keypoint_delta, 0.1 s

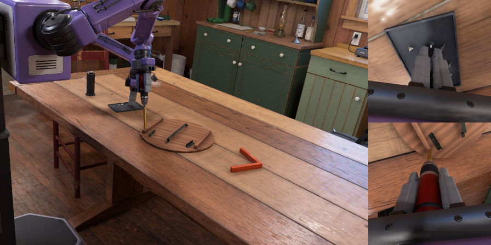R -108 466 1421, 14 93 -35, 72 -34 -60, 31. L -178 613 1653, -11 99 -2, 17 0 -99, 8. Base. Camera 639, 5 38 92, 99 -12 0

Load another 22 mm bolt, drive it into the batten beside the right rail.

R496495508525488479480509516 L500499500501501495499501504 B500500500
